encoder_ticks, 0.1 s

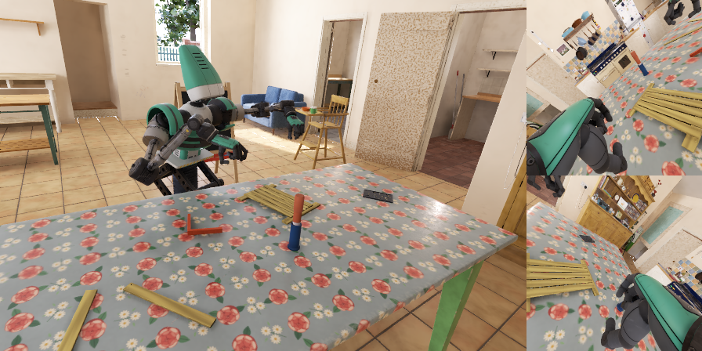R joints 51 47 -5 114 70 -86 -3, 550 -239 1006, 21 14 -97, 79 55 25, 25, tips 17 19 107, 16 75 108, 6 43 74, -10 40 66, -21 39 60. L joints 98 78 -69 114 95 -53 2, 549 240 1008, 22 -16 -96, -79 55 -27, 25, tips 16 -19 106, 17 -74 107, 6 -43 74, -10 -40 66, -21 -39 60. Torso joints 167. Base. Camera 1264 -1106 1424, -51 77 -38, 82 57 6
2627,2581,1994,3343,2845,1074,2014,25,17,19,107,16,75,108,6,43,74,-10,40,66,-21,39,60,3164,2940,1261,3345,3126,1448,2066,25,16,-19,106,17,-74,107,6,-43,74,-10,-40,66,-21,-39,60,167,0,0,2048

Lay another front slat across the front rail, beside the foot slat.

2626,2581,1995,3344,2845,1074,2014,25,17,19,107,16,75,108,7,43,74,-10,40,66,-21,39,60,3164,2940,1261,3346,3126,1448,2067,25,16,-19,106,17,-74,107,6,-43,74,-10,-40,66,-21,-39,59,167,-25,-40,2084
